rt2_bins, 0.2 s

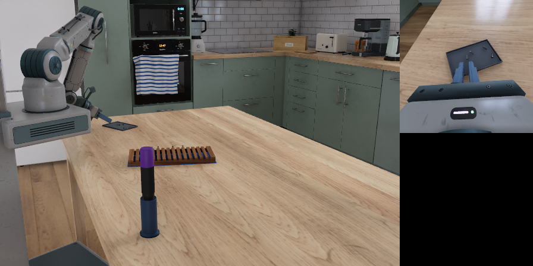R 453 221 38, 81 -12 -58, -15 -99 0, 11. Base. Camera -593 -1488 513, 67 69 -27, 72 -69 0

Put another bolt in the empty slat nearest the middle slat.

0 134 127 126 128 128 126 230 128 128 128
